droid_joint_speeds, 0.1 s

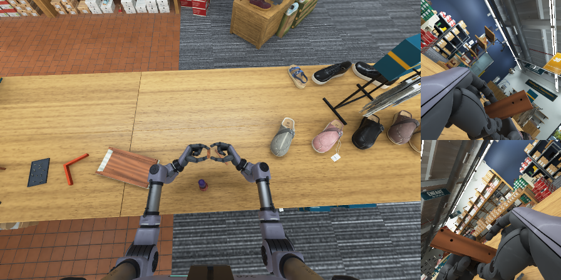R joints -4 0 85 106 -56 -27, 432 -13 929, 0 100 0, 98 0 21, 26, tips 15 18 124, 23 75 126, 5 44 74, -11 40 66, -27 38 59. L joints -7 0 91 105 -56 -24, 422 17 952, 0 -100 1, -97 0 -23, 13, tips 14 -27 124, 22 -65 125, 5 -45 63, -12 -43 55, -28 -40 51. Torso joints 558. Base. Head 0 69. Camera 216 0 1645, 36 0 -93, 0 -100 0

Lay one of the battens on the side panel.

[-0.14, 0.43, 0.42, -0.17, 0.17, 0.31, 0.73, 0.000, 0.000, 0.000, 0.000, 0.000, 0.000, 0.000, 0.000, 0.000, 0.000, 0.000, 0.000, 0.000, 0.000, 0.000, -0.05, 0.27, 0.04, 0.23, 0.05, -0.03, 1.00, 0.000, 0.000, 0.000, 0.000, 0.000, 0.000, 0.000, 0.000, 0.000, 0.000, 0.000, 0.000, 0.000, 0.000, 0.000, 0.000, 0.000, 0.000, 0.00, 0.00, 0.00]
